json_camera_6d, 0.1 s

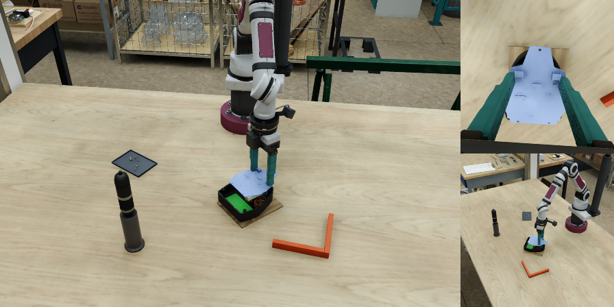R 81 51 1111, 1 80 60, 54 50 -68, 58. Camera 795, 0 -80 -60
{"arm": {"position": [0.081, 0.051, 1.111], "rotation": [0.839, -0.331, 0.431, 0.543, 0.496, -0.678], "gripper": 0.058}}

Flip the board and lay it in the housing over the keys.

{"arm": {"position": [0.073, 0.057, 1.111], "rotation": [0.826, -0.337, 0.451, 0.564, 0.485, -0.668], "gripper": 0.048}}
